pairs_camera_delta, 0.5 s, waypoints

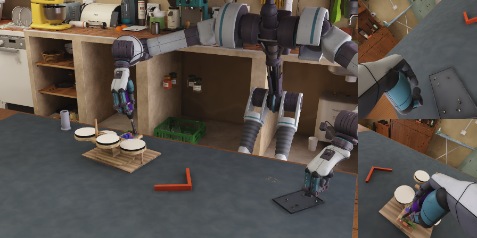R -210 -43 1734, 22 91 36, -37 42 -83, 25, tips 22 34 153, 34 80 154, 9 80 153. L 440 244 1341, -1 93 37, 78 -23 59, 0, tips 24 -44 134, 27 -72 136, 9 -54 93. Base. Camera 1547, 0 -93 -37

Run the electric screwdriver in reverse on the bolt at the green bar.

R: position x=+0 y=+0 z=+0 rotation rx=-3.7 ry=-15.7 rz=-6.6 grip=-15 thumb thumb_x=+2 thumb_y=+26 thumb_z=-8 index index_x=-2 index_y=-14 index_z=-4 middle middle_x=+0 middle_y=-11 middle_z=-5 | L: position x=+1 y=+0 z=+0 thumb thumb_x=+0 thumb_y=+0 thumb_z=+0 middle middle_x=+0 middle_y=+0 middle_z=+0 | base forward=+0 left=+0 turn_left=+0.0
